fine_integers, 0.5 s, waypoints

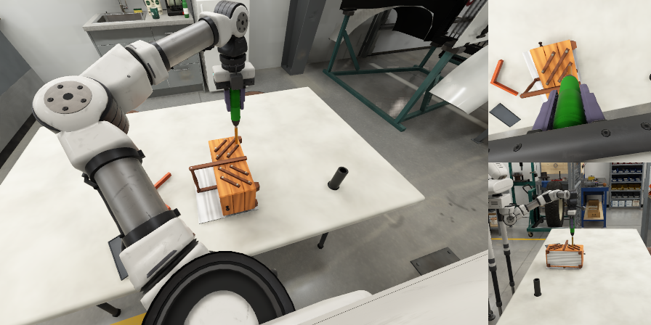R 760 -137 338, 0 0 -100, -2 -100 0, 33. Base. Head -16 49. Camera 245 -21 668, 63 -18 -76, -27 -96 0
75995,-13718,33785,31407,-278,-70,3251,0,0,0,-2767,8568

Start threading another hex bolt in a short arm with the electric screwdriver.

76399,-13757,33459,31404,-291,-45,2268,5,-14,4,-2756,8568
